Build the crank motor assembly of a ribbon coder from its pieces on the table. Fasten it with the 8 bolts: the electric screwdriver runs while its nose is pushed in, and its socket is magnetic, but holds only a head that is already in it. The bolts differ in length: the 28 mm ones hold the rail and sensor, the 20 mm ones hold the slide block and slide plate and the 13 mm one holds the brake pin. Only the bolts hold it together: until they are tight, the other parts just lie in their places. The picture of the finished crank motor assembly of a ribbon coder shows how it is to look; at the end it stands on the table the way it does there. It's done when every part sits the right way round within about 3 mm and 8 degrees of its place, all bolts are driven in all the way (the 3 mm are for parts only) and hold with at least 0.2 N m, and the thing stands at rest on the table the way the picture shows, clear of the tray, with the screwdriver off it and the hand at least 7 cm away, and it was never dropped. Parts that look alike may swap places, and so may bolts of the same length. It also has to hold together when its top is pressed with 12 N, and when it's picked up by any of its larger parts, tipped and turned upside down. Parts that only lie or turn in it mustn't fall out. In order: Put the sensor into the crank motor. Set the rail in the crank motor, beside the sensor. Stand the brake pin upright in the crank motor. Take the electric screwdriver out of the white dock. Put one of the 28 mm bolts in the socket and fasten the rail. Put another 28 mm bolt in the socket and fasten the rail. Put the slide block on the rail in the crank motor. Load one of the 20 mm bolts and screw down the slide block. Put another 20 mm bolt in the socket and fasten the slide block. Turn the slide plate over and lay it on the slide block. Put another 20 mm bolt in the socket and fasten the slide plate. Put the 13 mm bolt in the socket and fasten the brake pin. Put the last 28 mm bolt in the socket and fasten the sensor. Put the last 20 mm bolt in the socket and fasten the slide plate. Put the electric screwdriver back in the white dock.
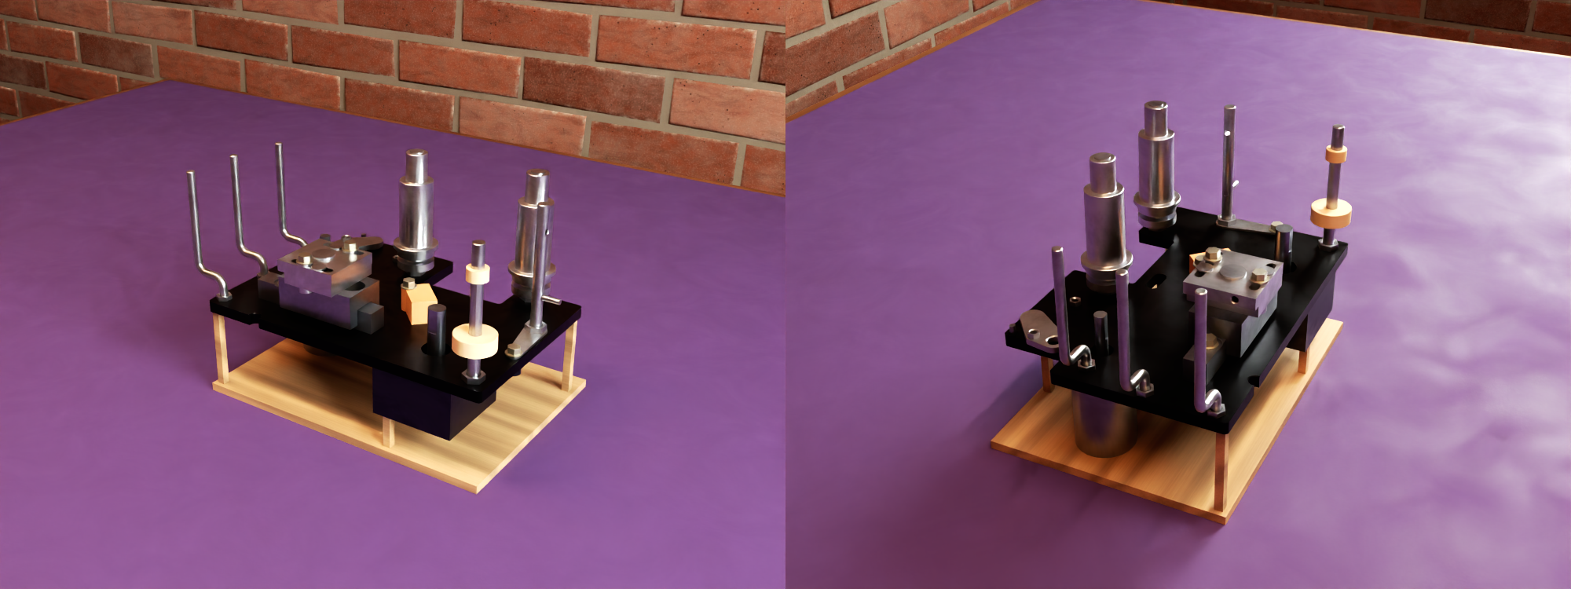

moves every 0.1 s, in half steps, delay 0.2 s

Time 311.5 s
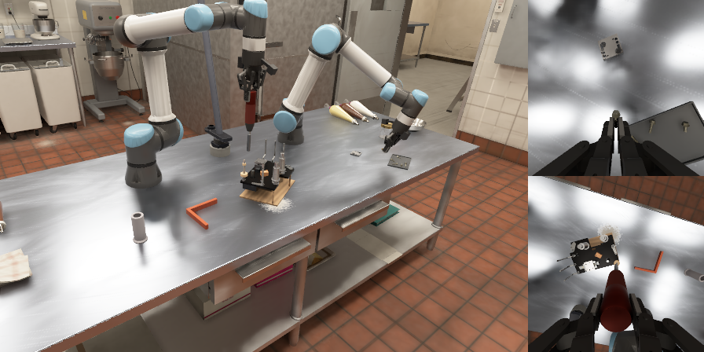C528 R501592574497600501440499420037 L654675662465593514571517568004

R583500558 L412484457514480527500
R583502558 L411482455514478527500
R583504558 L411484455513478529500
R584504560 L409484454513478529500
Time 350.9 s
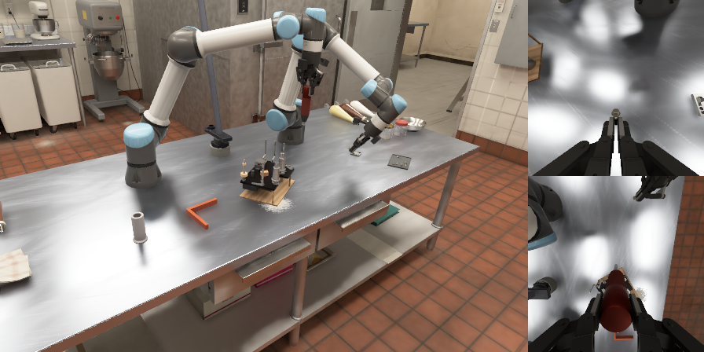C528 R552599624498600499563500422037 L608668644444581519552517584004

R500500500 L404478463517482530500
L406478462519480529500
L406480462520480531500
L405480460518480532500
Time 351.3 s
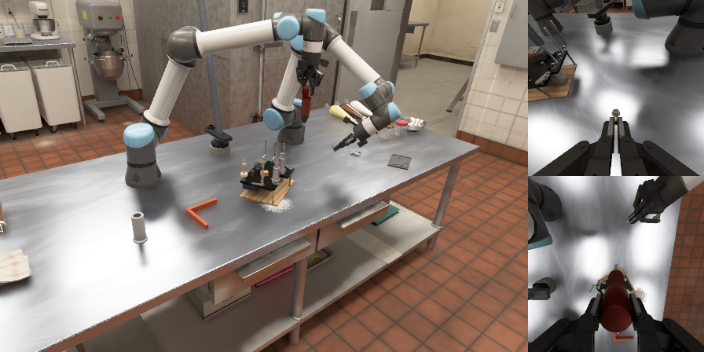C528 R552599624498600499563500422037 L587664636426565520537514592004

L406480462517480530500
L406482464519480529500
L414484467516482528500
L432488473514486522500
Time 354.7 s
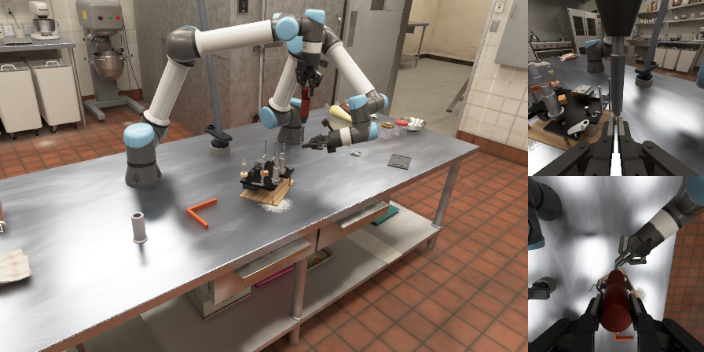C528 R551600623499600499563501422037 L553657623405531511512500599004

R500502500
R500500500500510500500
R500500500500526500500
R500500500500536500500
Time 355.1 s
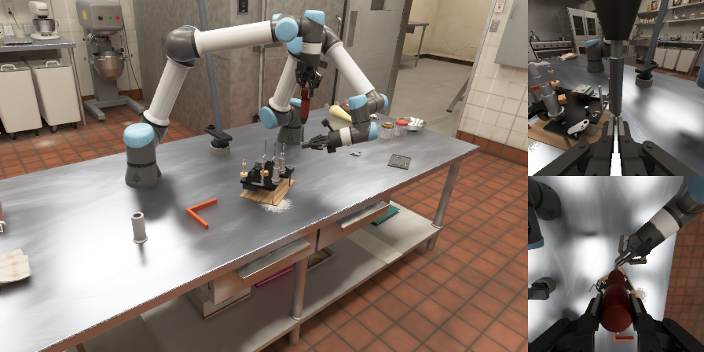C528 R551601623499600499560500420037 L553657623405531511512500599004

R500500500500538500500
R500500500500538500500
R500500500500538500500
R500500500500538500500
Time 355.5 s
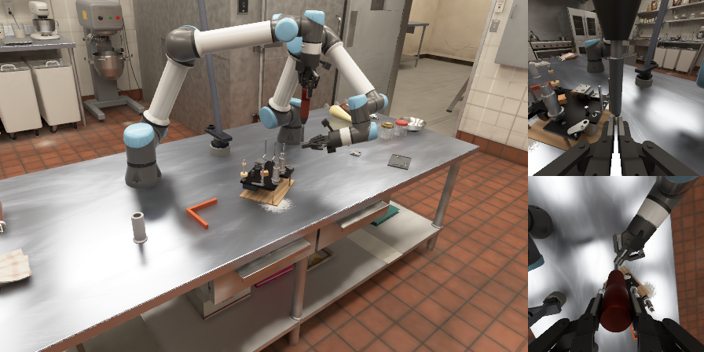C528 R551601623499600499536500407037 L553657623406531511512500599004

R500500500500538500500
R500498500499538498500
R500498500499538498500
R500498500500538500500
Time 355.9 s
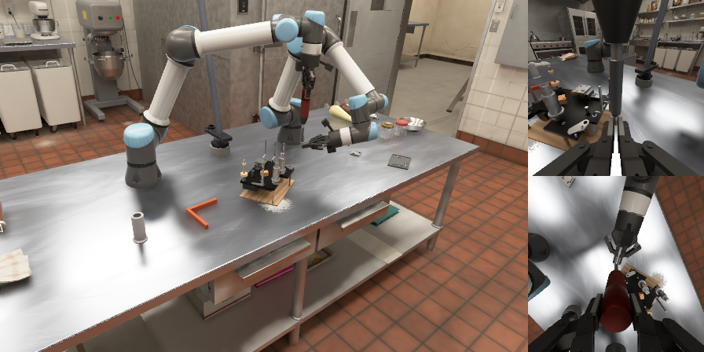C528 R551601623498600500507500400037 L553657623405531511512500599004

R500498500500538500500
R500496500500538500500
R500496500500538500500
R500498500500536500500
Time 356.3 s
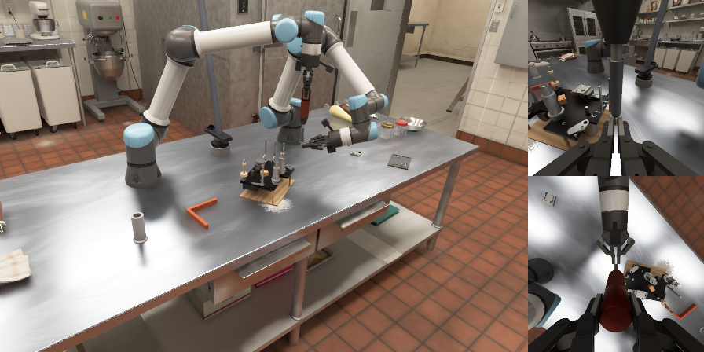C528 R551601623498600500478500402037 L553657623405530511512500599004

R500498500500536500500
R500498500500538500500
R500498500500540500500
R498498501500528500500
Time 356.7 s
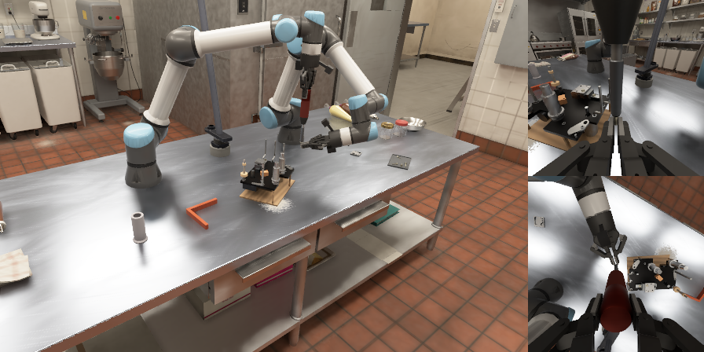C528 R551601623499600500451499413037 L553657623405531511512500599004

R498500501
R498502501500502500500
R500502500
hold
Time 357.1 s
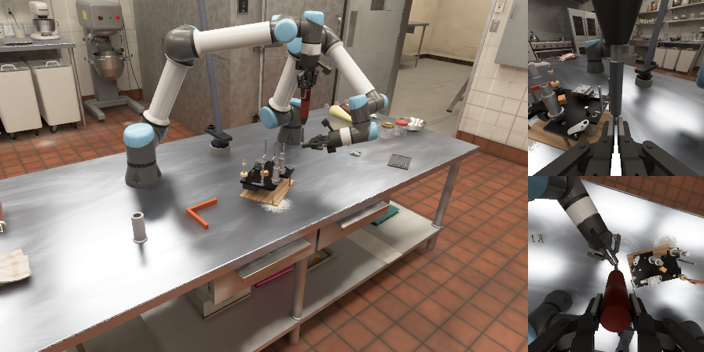C528 R551602623499600500440499420037 L553657623405531511512500599004

hold
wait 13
L500502500501500502514
L500502500501500502512
L500500500
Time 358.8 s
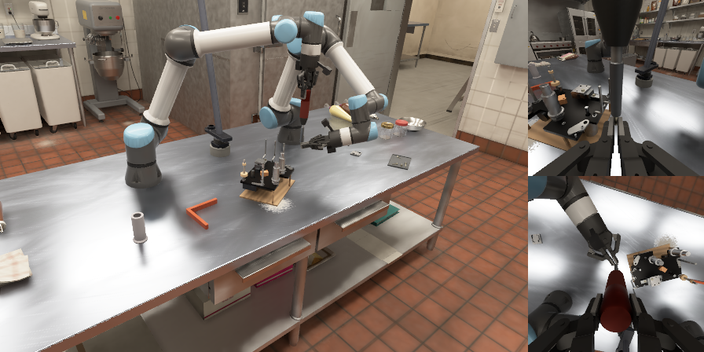C528 R551602623499600500440499420037 L553657623405531511512500599004

hold
hold
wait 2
R500498500
hold
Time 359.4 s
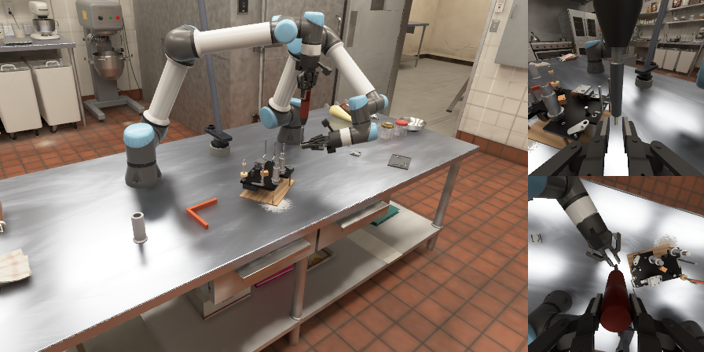C528 R551602623499600500440499420037 L553657623405530511512500599018

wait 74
R497496499 L504500498
R483486492 L520498500
R467474484 L541498504500498500540
R450460475 L557504517501492497540
R437450468 L564510534501484497540
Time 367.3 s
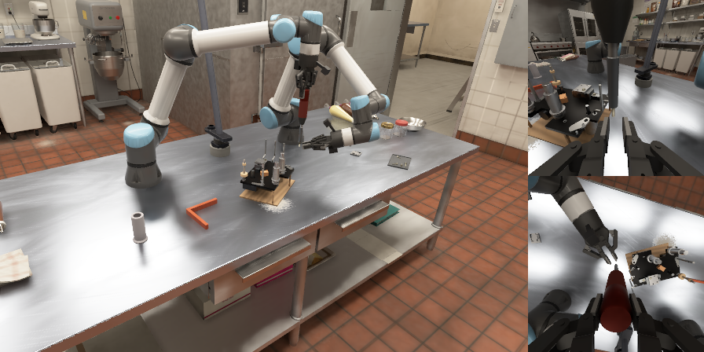C528 R547599622499600500440500420037 L558657623405530511511500599021

R426446460 L567516550502476495535
R418454456 L569524564502470495500
R413476454 L569524571504468494500
R416500455 L569524571503470492500
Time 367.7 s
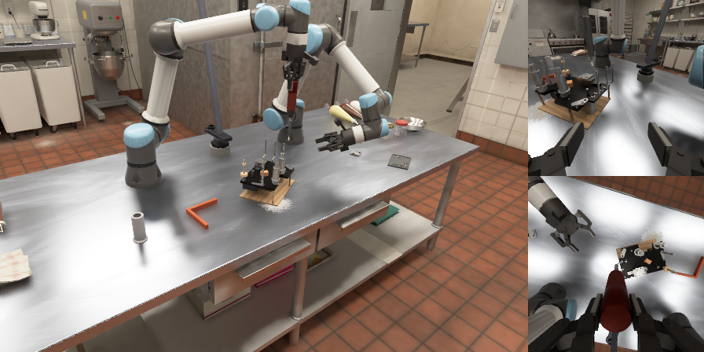C528 R531589613499600501440500420037 L573660633406532494494498600085

R420524460 L569522571503470492500
R426540464 L569522571503470492500
R437546468 L569522571503470492500
R450542474 L567524571504470494500
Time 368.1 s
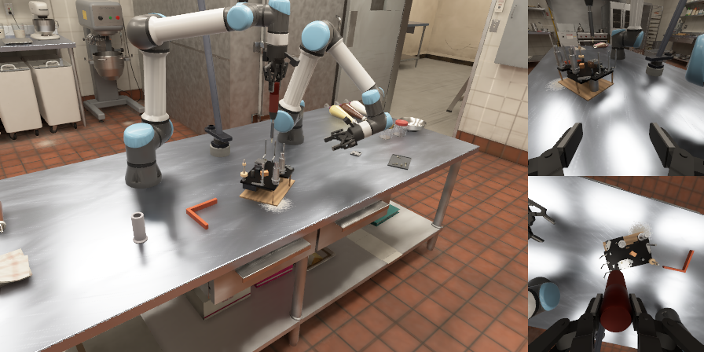C528 R514594604499600501440500420037 L588665649411537473470497595085

R464536483 L567524571504470494500
R476530490 L569524571503470492500
R487526495 L568524569505470491500
R492526497 L569526571506468493500
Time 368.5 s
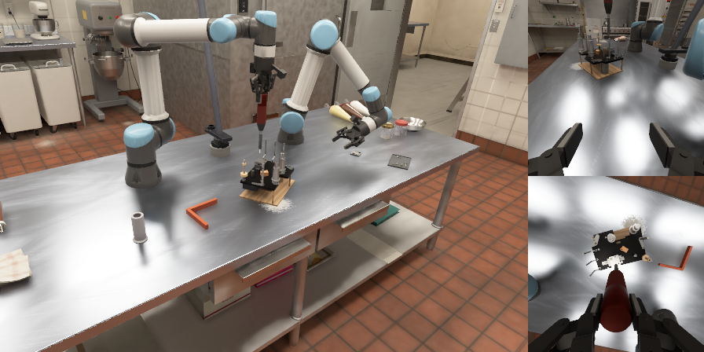C528 R506602600499600501440500420037 L601670663420540456451497587085

R497518497 L569526571504470494500
R499510498 L571526570504470494500
R500506500 L574526571504470494500
R500504500 L569524566504472494500
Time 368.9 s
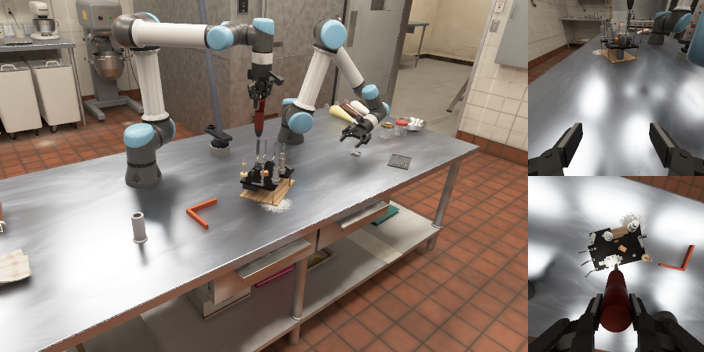C528 R504608599499600500440500420037 L618676680437545438429498570085

R500502500 L558520556504476494500
R500500500 L547514543502480495500
L532508530503486497500
L519506518501492497500
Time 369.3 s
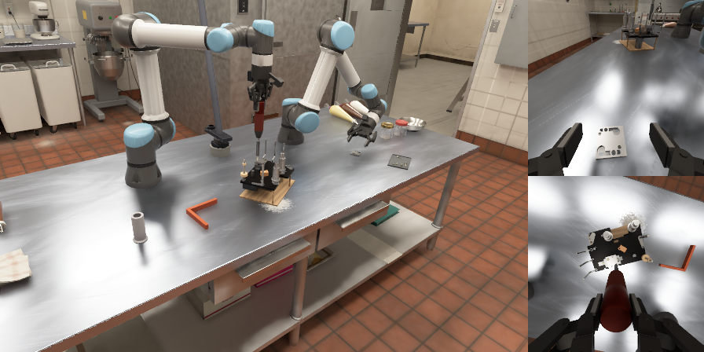C528 R504609599499600500440500420037 L631680693451549428417499556085

L510504509501496497500
hold
hold
hold
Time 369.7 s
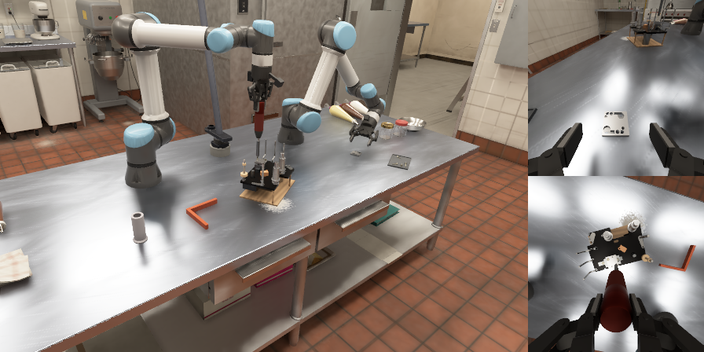C528 R504609599499600500440500420037 L634681695455550426415500552085

hold
hold
hold
hold
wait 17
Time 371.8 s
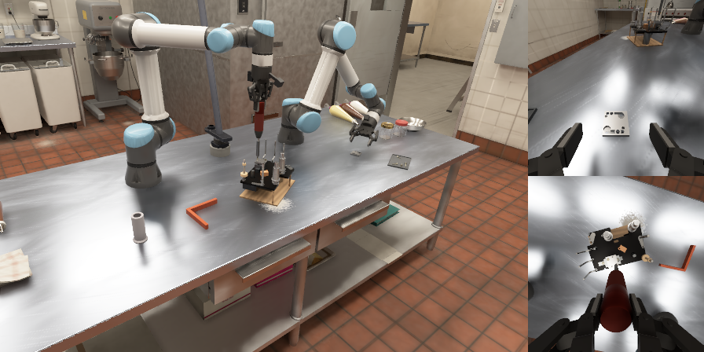C528 R504609599499600500440500420037 L634681695455550426415500552085

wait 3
R500498500
R500500500
R500502500
R500502500
R500504500
R500506500
R500504500
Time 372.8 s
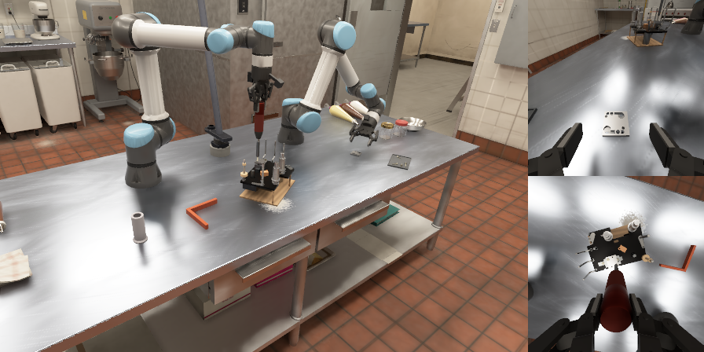C528 R504610599499600500440500420037 L634681695455550426415500553085

R500502500
hold
hold
hold
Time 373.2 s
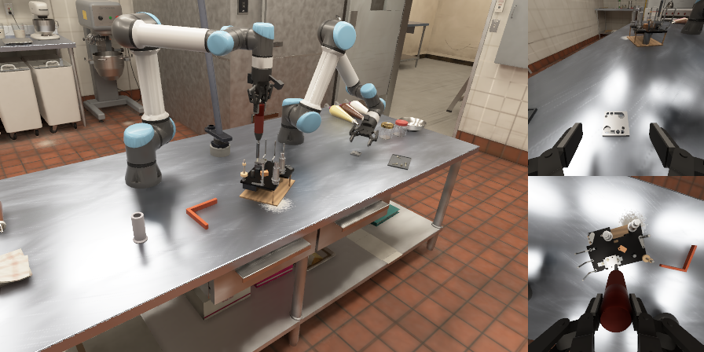C528 R504611599499600500440499420037 L634681695455550426415500553085

hold
R500502500
R500506500
R500510500
R500510500
R500510500
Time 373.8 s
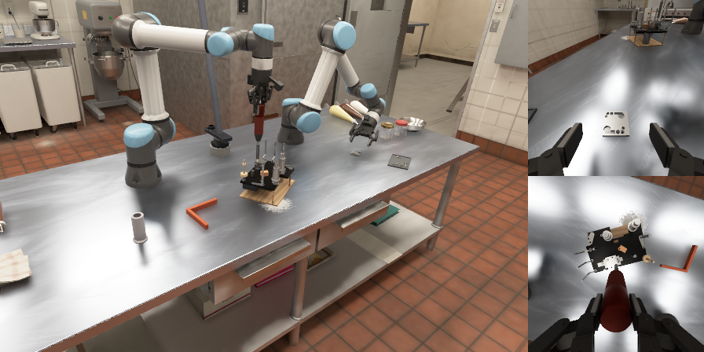C528 R504613599499600500440499420037 L634681695455550426415500553085

R500510500
R500512500
hold
hold
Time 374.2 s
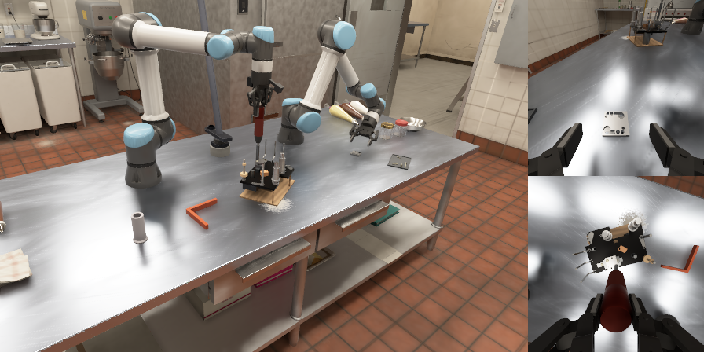C528 R504614599499600500440499420037 L634681695455550426415500553085

R498508501
R498510501
R500510500
hold
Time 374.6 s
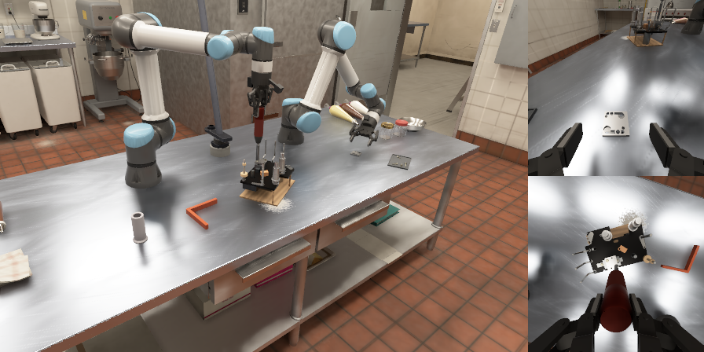C528 R504615599499600500440499420037 L634681695455550426415500553085

hold
R498510501
hold
R500510500
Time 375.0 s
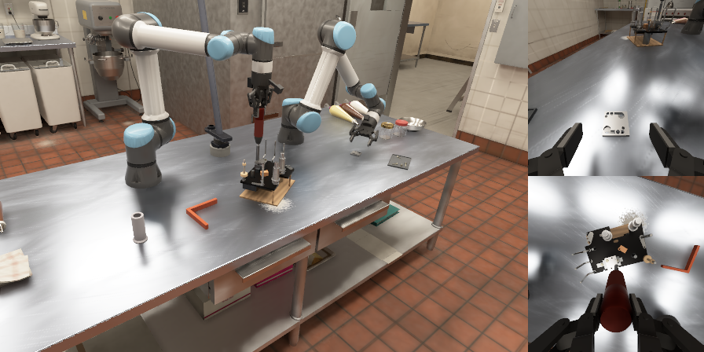C528 R504615599499600500440499420037 L634681695455550426415500553085

hold
hold
hold
R500510500
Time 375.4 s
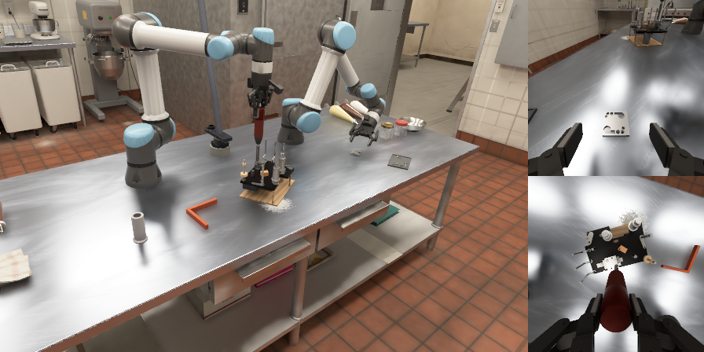C528 R504615599499600500440499420037 L634681695455550426415500553085

hold
R498510501
hold
hold
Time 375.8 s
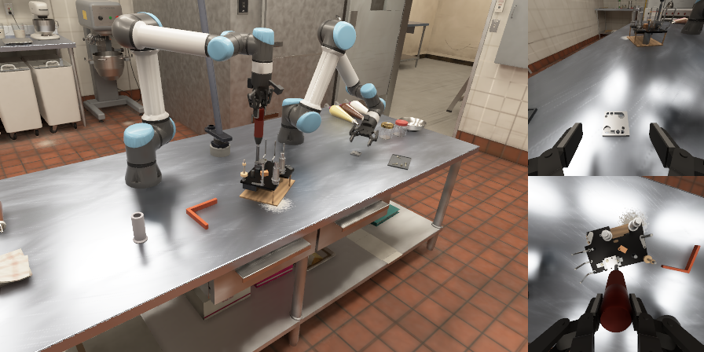C528 R504616599499600500440499420037 L634681695455550426415500553085

R500510500
hold
hold
R500510500
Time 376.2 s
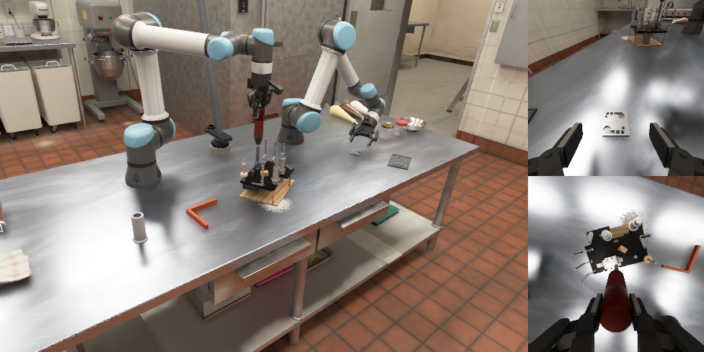C528 R504616599499600500440499420037 L634681695455550426415500553085

hold
hold
hold
R498510501
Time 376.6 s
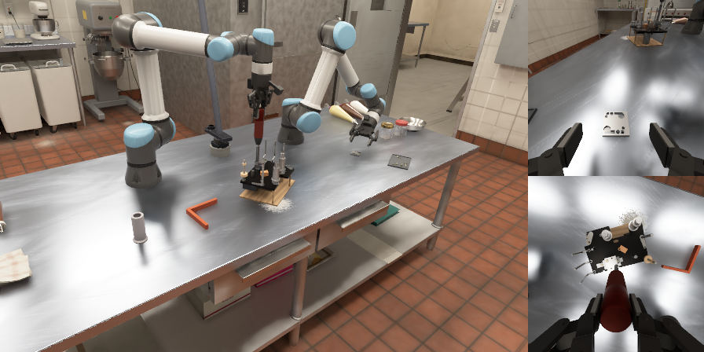C528 R504616599499600500440499420037 L634681695455550426415500553085

hold
hold
hold
hold
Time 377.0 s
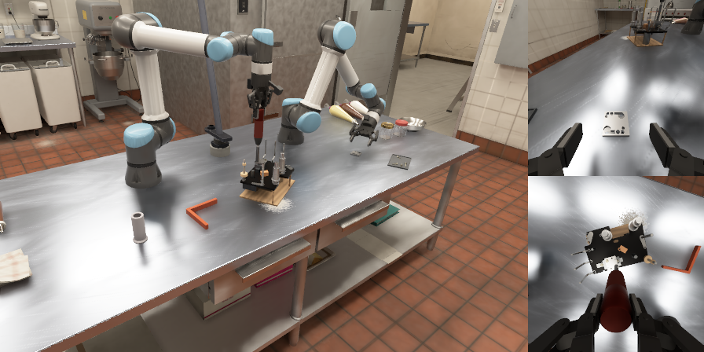C528 R504616599499600500441499420037 L634681695455550426415500552085

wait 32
R500510500
hold
hold
hold
hold
hold
hold
hold
hold
hold
hold
hold
hold
hold
hold
hold
hold
hold
hold
hold
hold
hold
hold
hold
hold
hold
hold
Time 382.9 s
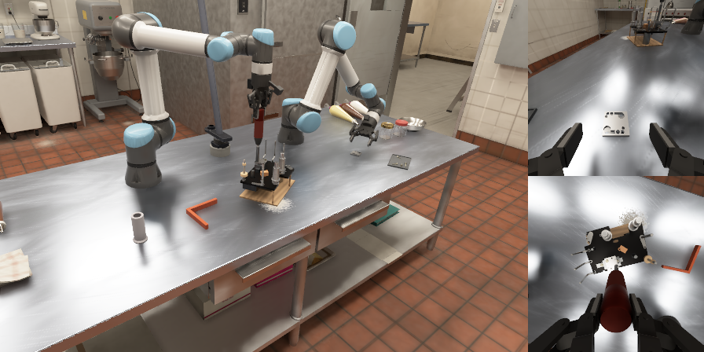C528 R504616599499600500440499420037 L634681695455550426415500553085

hold
hold
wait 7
R501502502 L498510494500500500477
R501486502 L492526486
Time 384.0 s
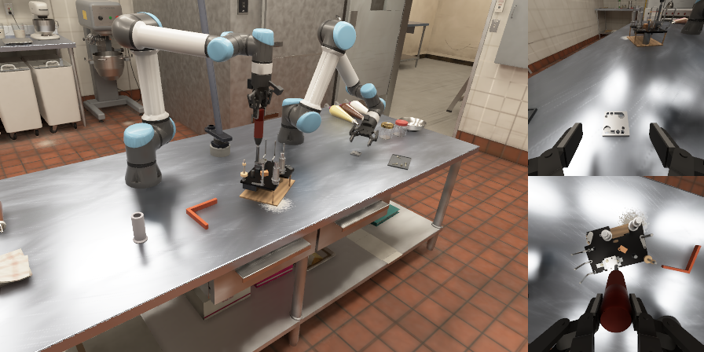C528 R504616599499600500440499420037 L634681695455550426415500553085

R500470500 L489534479
R501460497 L489532479
R501462497 L491524484
R500476500 L493516490
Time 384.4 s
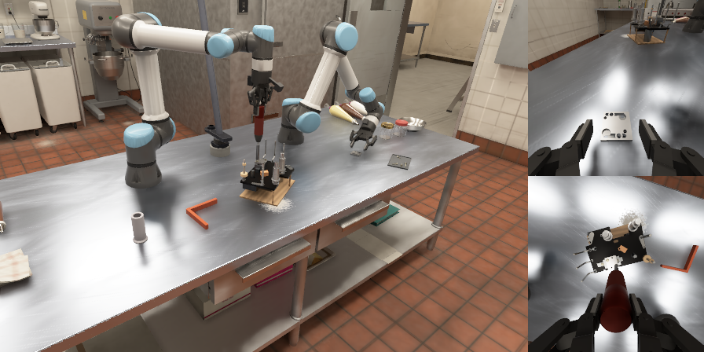C528 R504612599499600500440499420037 L632687692454550426415500553062

R501486502 L495508493
R501488502 L496506495
R500492500 L498504496
R500494500 L498504496
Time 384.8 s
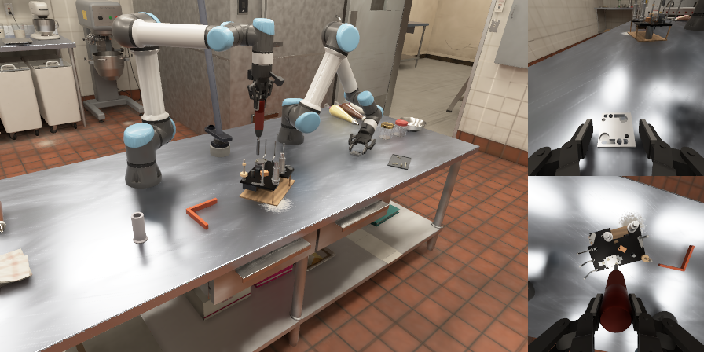C528 R504607599499600500440499420037 L631690690454550426415500553062

R500494500
hold
hold
hold
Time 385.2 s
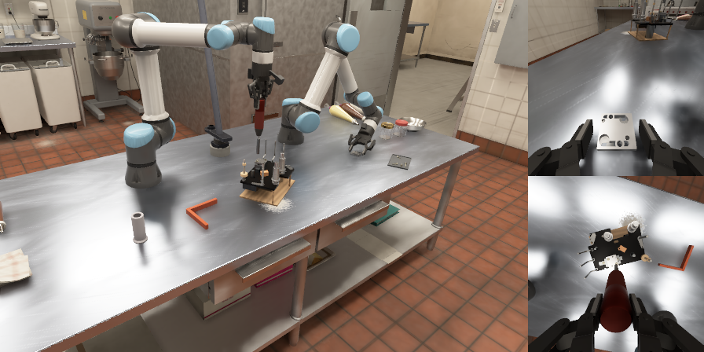C528 R504606599499600500440500420037 L631691689455550426415500552062

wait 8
L500500500500500500460
L500500500500500500460
L500500500500500500460
L500500500500500500490
L500500500500500500490
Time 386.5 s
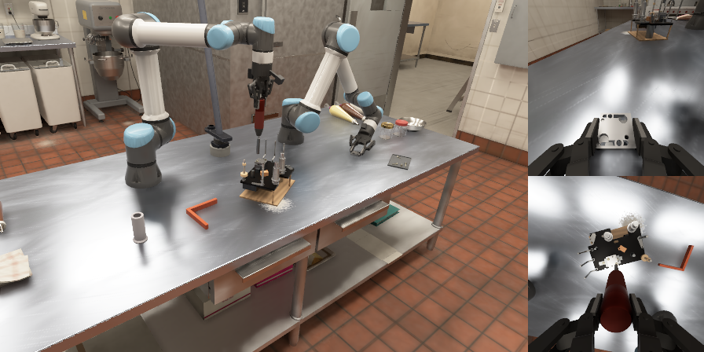C528 R504606599499600500440500420037 L631691689455550426415500553045

L500500500500500500490
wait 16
R497498497 L500496500
R487492484 L497478499
R473486466 L494458496
R456480447 L485452491502502495500
R446478434 L476460484507506491500
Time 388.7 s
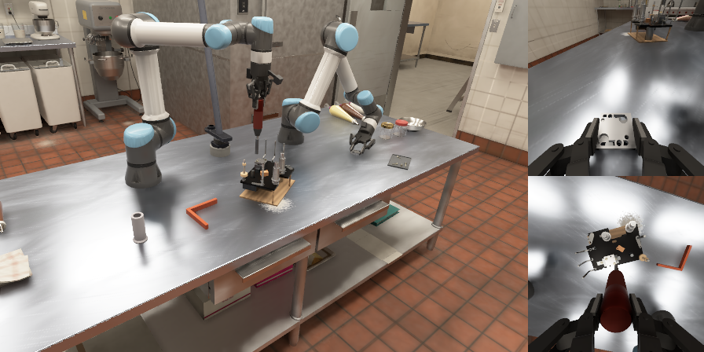C528 R502606597499600500441500420037 L630687689455550426415500552045

R439474428 L468472477512510482500
R436472427 L465486474516512476500
R436470427 L461494471519514472500
R436470425 L461496469519514472500
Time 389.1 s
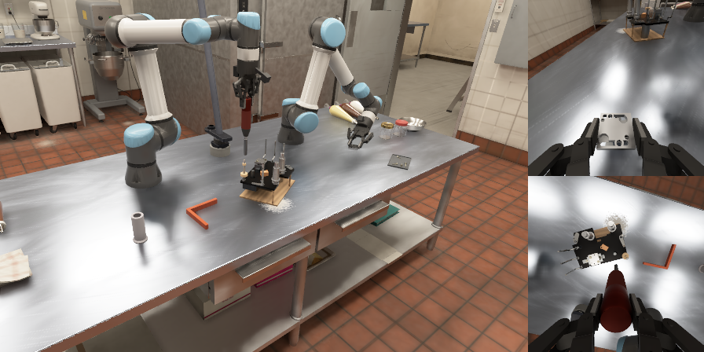C528 R488600581499600501440500420037 L624680684457562434419506558045

R436472425 L461496471519514472500
R435472423 L460496472519514472500
R437472424 L460498473519514472500
R441476427 L460500473518512471500
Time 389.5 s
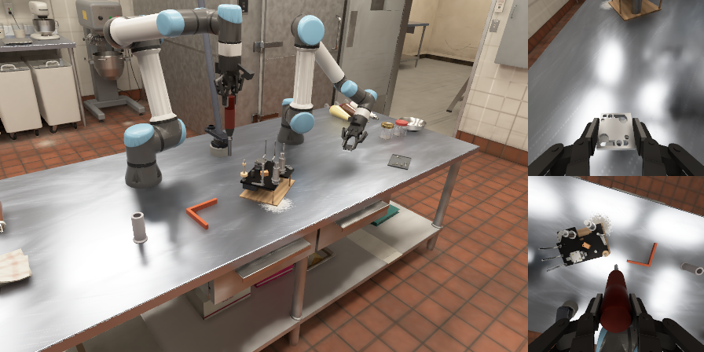C528 R474594564499600501440501420037 L615679678465578448428513568045

R450482439 L461500471518512471500
R459486450 L461498471519514472500
R472488464 L461498469519514472500
R482490477 L461498471517514473500
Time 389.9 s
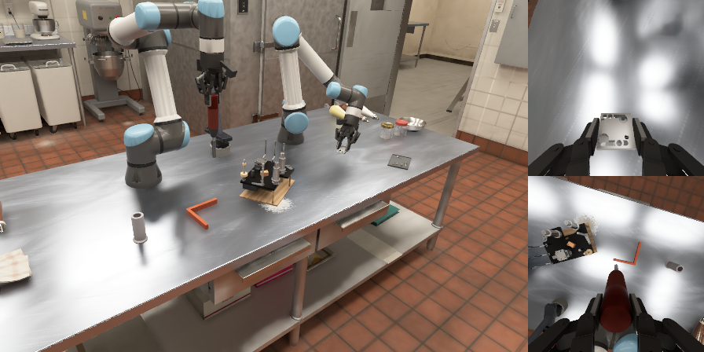C528 R463591551499600501440501420037 L606679671479591463439517577045

R491492489 L463500470517514473500
L463500470517514473500
L461498471517514473500
L461496471517514473500
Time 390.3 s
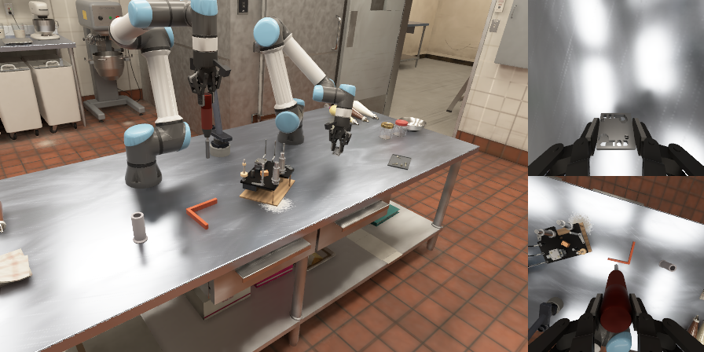C528 R460589548499600501440500420037 L598679665495597478451517586045

L461496471519514472500
L461498471517514473500
L460498472517514473500
L461498471517514473500
